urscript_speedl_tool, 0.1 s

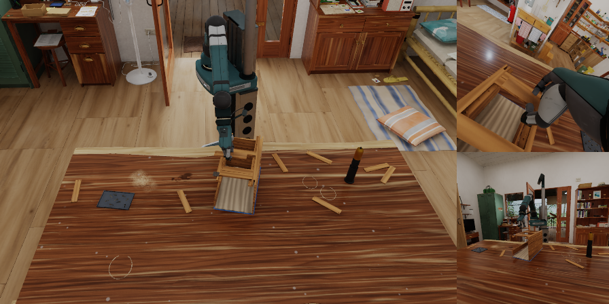R 20 1034 1061, 21 98 -4, -18 0 -98, 13, tips 17 26 106, 18 63 108, 6 45 63. Base. Camera 1282, 1 69 73, 100 -1 0

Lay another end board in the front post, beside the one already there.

speedl(in_tool([0.062, 0.016, 0.070, 0.00, 0.00, 0.00]), a=5)
rq_move(255)
set_thumb([0.000, 0.000, 0.000])
set_index([0.000, 0.000, 0.000])
set_middle([0.000, 0.000, 0.000])
set_base([0.000, 0.000, 0.00])
